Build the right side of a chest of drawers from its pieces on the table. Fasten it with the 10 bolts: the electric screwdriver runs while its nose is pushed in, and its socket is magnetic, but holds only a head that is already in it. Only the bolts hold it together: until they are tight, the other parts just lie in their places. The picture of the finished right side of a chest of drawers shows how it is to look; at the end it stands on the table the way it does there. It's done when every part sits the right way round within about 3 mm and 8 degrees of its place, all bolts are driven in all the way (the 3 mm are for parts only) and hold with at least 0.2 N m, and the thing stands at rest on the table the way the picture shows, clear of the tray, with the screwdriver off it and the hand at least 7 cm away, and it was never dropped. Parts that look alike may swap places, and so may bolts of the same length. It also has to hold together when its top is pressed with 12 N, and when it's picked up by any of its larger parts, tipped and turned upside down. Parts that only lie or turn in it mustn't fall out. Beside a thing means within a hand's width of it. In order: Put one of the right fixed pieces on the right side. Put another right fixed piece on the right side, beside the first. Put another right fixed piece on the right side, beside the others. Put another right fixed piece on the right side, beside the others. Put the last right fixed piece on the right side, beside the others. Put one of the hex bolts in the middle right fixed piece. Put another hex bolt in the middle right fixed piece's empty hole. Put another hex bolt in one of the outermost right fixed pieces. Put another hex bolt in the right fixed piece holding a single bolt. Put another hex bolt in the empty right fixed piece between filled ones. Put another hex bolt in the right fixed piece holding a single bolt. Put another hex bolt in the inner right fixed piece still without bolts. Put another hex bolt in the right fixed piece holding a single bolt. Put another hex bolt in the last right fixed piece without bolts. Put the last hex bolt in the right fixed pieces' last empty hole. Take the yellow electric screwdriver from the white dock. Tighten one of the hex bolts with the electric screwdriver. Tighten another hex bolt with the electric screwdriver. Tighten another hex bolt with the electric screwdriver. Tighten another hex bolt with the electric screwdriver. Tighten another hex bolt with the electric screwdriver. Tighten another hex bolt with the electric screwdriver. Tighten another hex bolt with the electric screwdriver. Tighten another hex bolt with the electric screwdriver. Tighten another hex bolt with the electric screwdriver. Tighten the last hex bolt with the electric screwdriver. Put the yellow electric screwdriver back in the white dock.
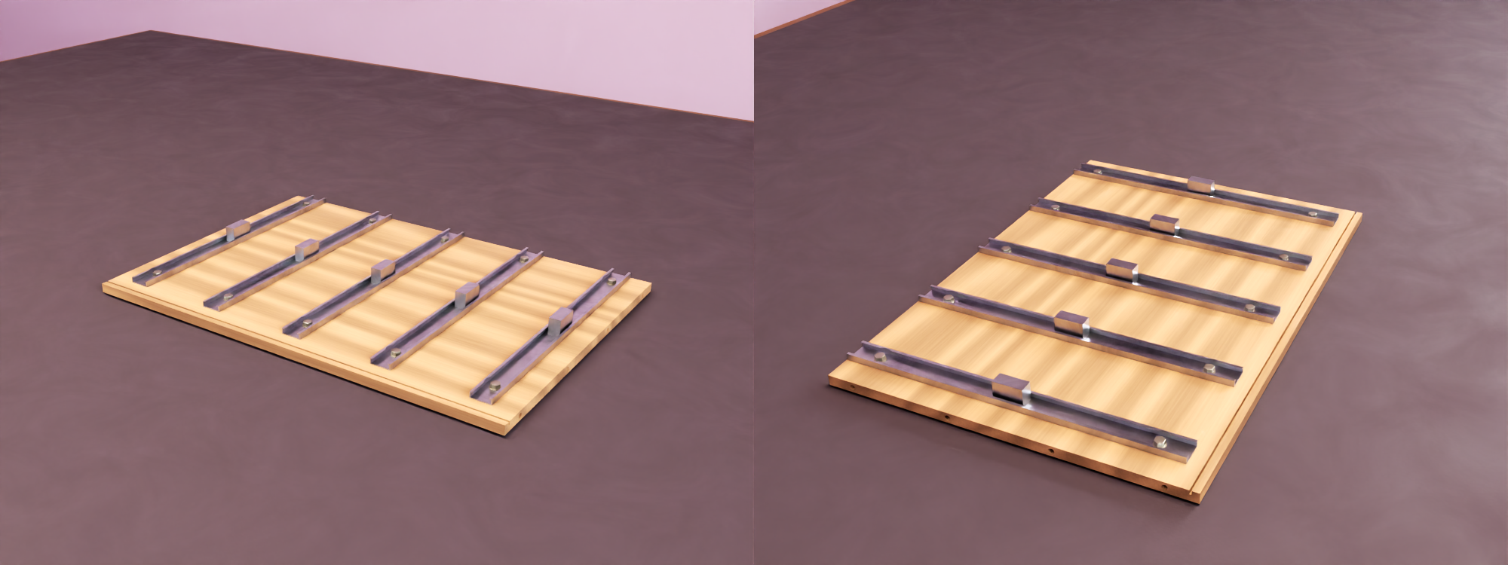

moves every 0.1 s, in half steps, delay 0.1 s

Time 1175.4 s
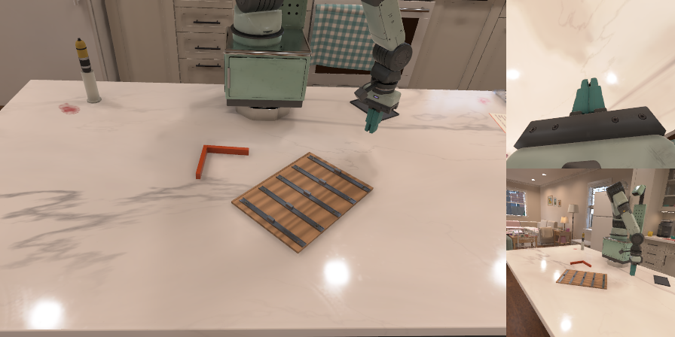C539 R590648478501600501424500565004e546523469

R437500407498446500500
R444500407500448502500e413522457
R446500407500452502500
R445502409500454500500
R443502409500458500500
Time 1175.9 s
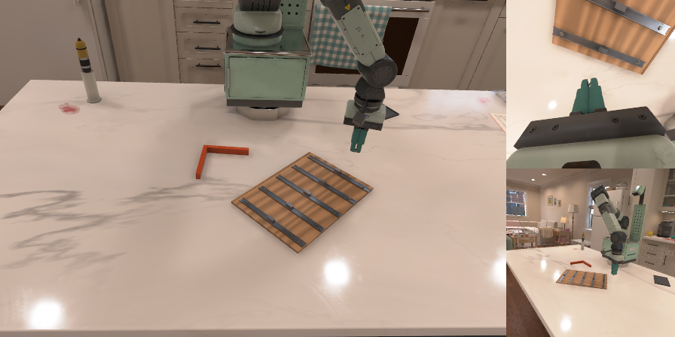C539 R573648453500600500403500522004e522527458

R443500413500462500500
R443502411498464500500
R445502411498468500500
R443504409500472500500
R442502404500474500500
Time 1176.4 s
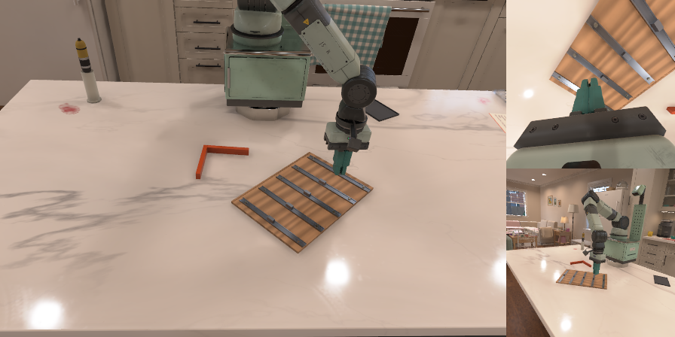C539 R558649429500600500401500489004e504534453

R442504406500478500500e449542489
R443506413498482500500
R441510410498484500500
R442512406500486500500
R446516413500490500500
